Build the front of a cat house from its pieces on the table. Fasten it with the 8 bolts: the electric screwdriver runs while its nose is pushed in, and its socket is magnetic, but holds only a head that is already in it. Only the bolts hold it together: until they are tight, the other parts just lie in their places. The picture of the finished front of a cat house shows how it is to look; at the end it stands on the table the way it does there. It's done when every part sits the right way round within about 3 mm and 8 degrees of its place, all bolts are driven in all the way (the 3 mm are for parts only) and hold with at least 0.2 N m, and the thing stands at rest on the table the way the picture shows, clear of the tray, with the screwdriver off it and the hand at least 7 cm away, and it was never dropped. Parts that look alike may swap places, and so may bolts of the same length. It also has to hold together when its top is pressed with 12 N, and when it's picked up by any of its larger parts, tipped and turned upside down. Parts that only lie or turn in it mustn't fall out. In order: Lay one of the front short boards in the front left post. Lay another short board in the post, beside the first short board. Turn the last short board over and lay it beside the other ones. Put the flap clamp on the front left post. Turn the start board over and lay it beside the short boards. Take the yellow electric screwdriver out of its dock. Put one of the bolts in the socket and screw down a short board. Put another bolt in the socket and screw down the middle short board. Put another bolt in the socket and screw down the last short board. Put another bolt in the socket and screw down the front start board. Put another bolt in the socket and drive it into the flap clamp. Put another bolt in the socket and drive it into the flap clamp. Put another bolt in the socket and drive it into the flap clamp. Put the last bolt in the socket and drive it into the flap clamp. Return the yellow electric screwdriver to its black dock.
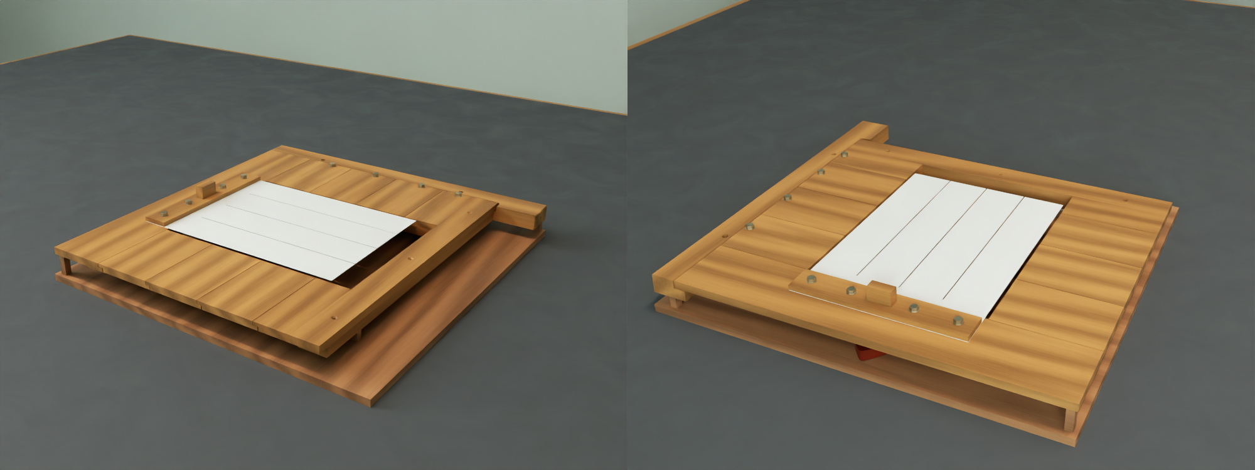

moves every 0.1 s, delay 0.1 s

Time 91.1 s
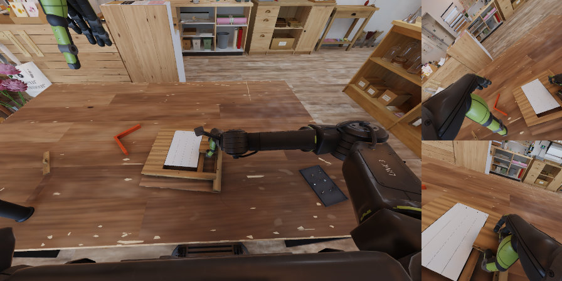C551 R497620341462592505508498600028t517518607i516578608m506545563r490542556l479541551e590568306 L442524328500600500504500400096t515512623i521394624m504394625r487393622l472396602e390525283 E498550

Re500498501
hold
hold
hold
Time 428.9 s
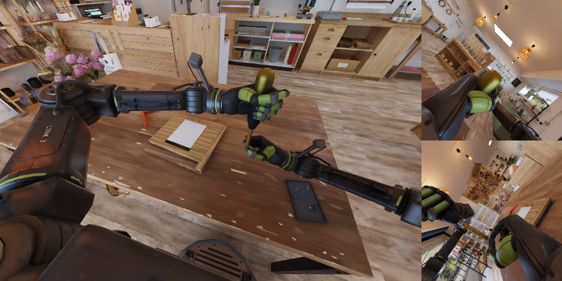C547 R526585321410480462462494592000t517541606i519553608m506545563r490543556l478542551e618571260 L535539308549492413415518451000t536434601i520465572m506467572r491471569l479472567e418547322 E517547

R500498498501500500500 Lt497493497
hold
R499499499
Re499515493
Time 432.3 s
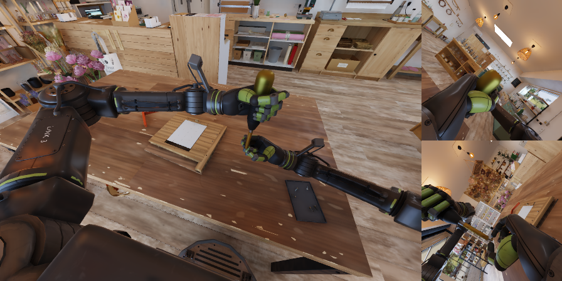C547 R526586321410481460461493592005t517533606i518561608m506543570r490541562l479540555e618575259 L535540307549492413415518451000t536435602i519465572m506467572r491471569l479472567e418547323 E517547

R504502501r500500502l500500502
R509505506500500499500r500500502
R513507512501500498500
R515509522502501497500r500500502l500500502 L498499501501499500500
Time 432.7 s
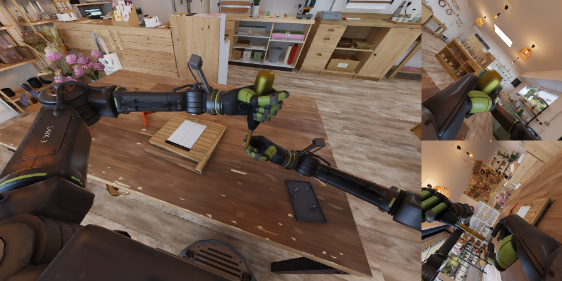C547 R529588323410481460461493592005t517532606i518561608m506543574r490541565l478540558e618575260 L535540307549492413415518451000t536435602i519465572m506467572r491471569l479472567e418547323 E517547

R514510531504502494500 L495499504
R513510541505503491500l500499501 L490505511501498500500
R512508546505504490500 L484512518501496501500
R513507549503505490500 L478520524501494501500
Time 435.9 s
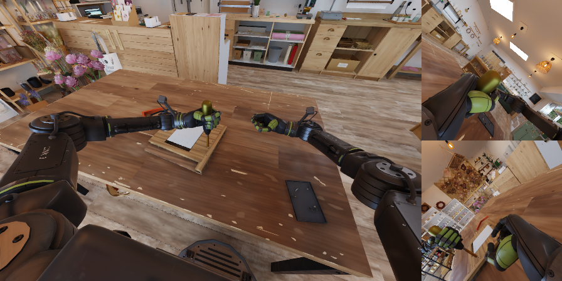C547 R544599366404512475475499597005t517532606i518561608m506543574r490541566l478539559e594572284 L508577343570492429431517430000t536435602i519465572m506467572r491471569l479472567e404563314 E517547

L501503499
L501502499
L501501498
L501500498
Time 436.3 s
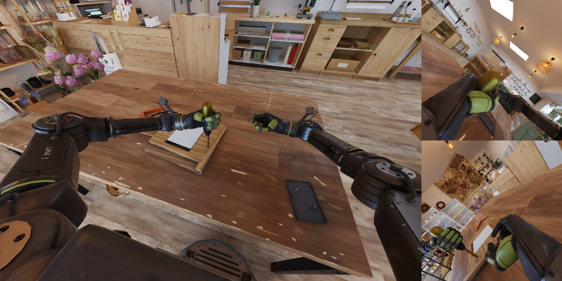C547 R544599366404512475475499597005t517532606i518561608m506543574r490541566l478539559e594572284 L508579343570492429431517430000t536435602i519465572m506467572r491471569l479472567e405564314 E517547

hold
L500499499m499489483
Lt498493496
Lr499487480
hold
Li503492482
L501499499m500489483l499488481
L501500499
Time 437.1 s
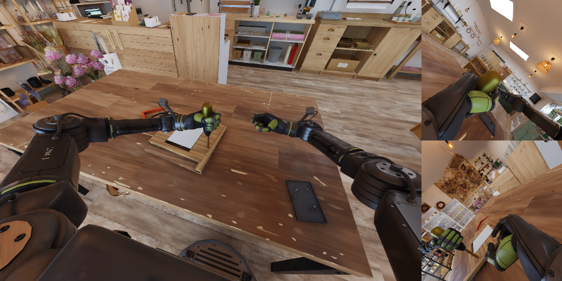C547 R544599366404512475475499597005t517532606i518561608m506543574r490541566l478539559e594572284 L508579343570492429431517430000t537435602i520465572m505467572r491471569l479472567e405564314 E517547

L501501498
L500502498i502492482
L500502499
L500502499
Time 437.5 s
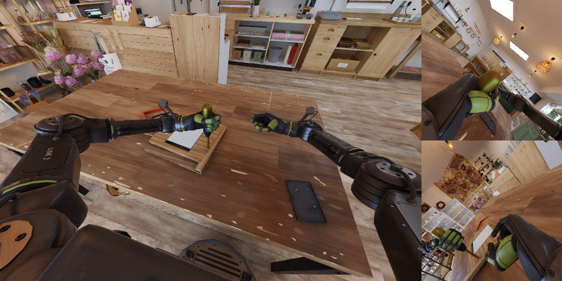C547 R544599366404512475475499597005t517532606i518561608m506543574r490541566l478539559e594572284 L508581343570492429431518430000t537435602i520465572m505467572r491471569l480472567e405565314 E517547

L501503499
R500499499 L501504499
L500504499
hold
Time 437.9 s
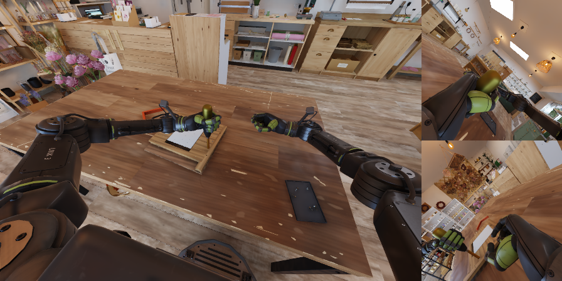C547 R544599367404512475475499597005t517532606i518561608m506543574r490541566l478539559e594572284 L508581343570493429431518430000t537435602i520465572m505467572r492471569l480472567e405565315 E517547

hold
L500503500
Ll498489481
hold
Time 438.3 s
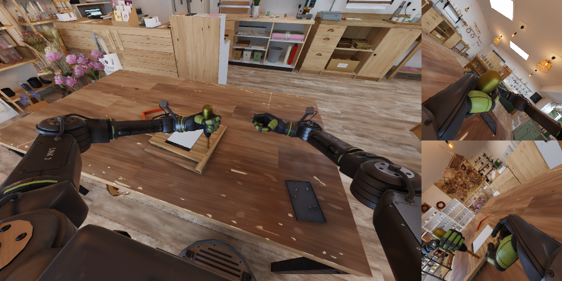C547 R544599367404512475475499597005t517532606i518561608m506543574r490541566l478539559e594572284 L508582343570493429431518430000t537435602i520465572m505467572r492471569l480472567e406565315 E517547

hold
Li501492482
hold
Lr498487481
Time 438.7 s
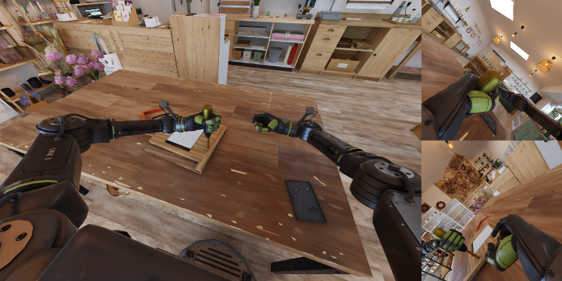C547 R544599367404512475475499597005t517532606i518561608m506543574r490541566l478539559e594572284 L508582343570493429431517430000t537435602i520465572m505467572r492471569l480472567e406565315 E517547

L499503500
Ll499489481
Lt497493496
hold
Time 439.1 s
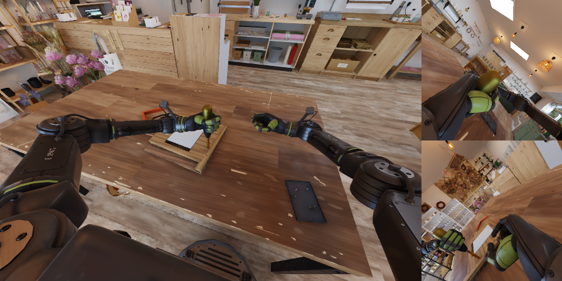C547 R544599367404512475475499597005t517532606i518561608m506543574r490541566l478539559e594572284 L508582343570493429431517430000t537435602i519465572m505467572r491471569l480472567e406565315 E517547

hold
L500503499
hold
Li502492482
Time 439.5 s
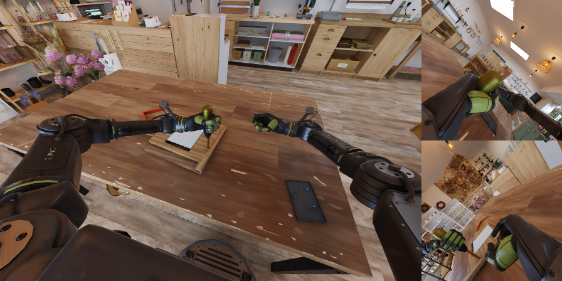C547 R544599367404512475475499597005t517532606i518561608m506543574r490541566l478539559e594572284 L508582343570493429431518430000t537435602i519465572m505467572r491471569l480472567e406565315 E517547

hold
hold
L499503500
hold
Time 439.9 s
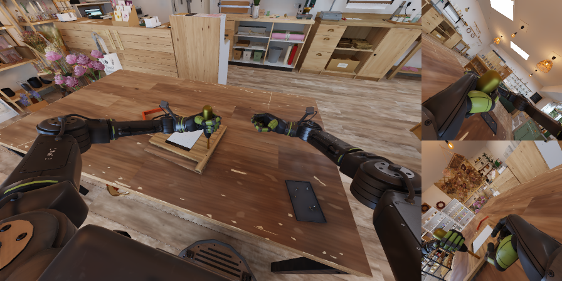C547 R544599367404512475475499597005t517532606i518561608m506543574r490541566l478539559e594572284 L508582343570493429431518430000t537435602i520465572m505467572r491471569l480472567e406565315 E517547

hold
hold
hold
hold
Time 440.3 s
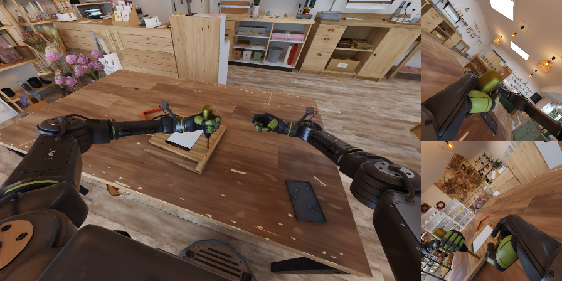C547 R544599367404512475475499597005t517532606i518561608m506543574r490541566l478539559e594572284 L508582343570493429431518430000t537435602i520465572m505467572r491471569l480472567e406565315 E517547

hold
L500503500
hold
hold
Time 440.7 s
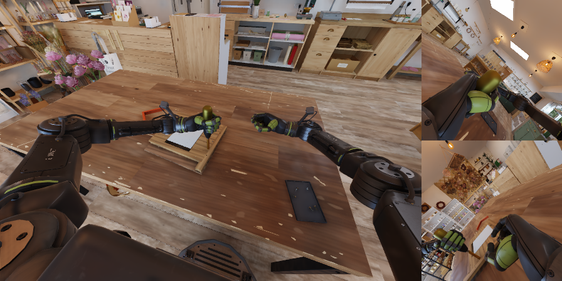C547 R544599367404512475475499597005t517532606i518561608m506543574r490541566l478539559e594572284 L508582343570493429431517430000t537435602i520465572m505467572r491471569l480472567e406565315 E517547

hold
hold
Lt497494496
L499503499
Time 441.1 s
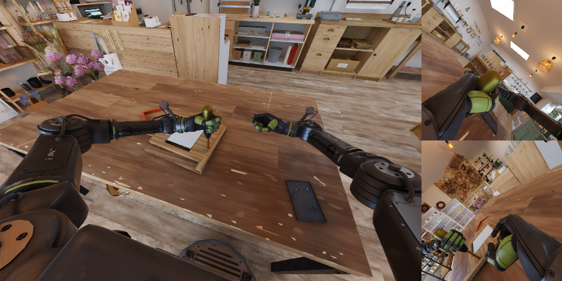C547 R544599367404512475475499597005t517532606i518561608m506543574r490541566l478539559e594572284 L508583344570493429431517430000t537435602i520465572m505467572r491471569l480472567e406565315 E517547

hold
hold
hold
hold
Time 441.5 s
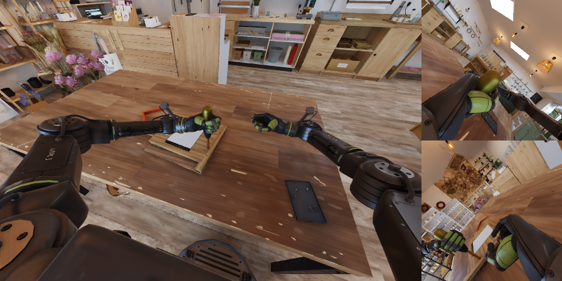C547 R544599367404512475475499597005t517532606i518561608m506543574r490541566l478539559e594572284 L508583343570493429431518430000t536435602i520465572m505467572r491471569l480472567e406566315 E517547

hold
L500503500
hold
hold
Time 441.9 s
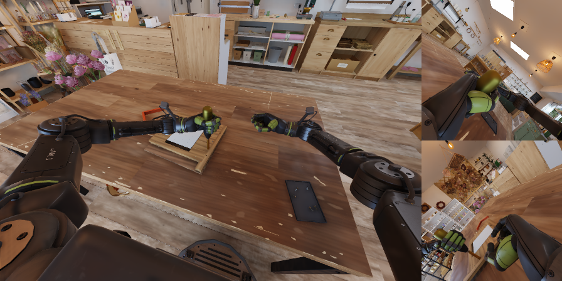C547 R544599367404512475475499597005t517532606i518561608m506543574r490541566l478539559e594572284 L508583343570493429431518430000t536435602i520465572m505467572r491471569l480472567e406566315 E517547

hold
hold
Lm500489482
hold
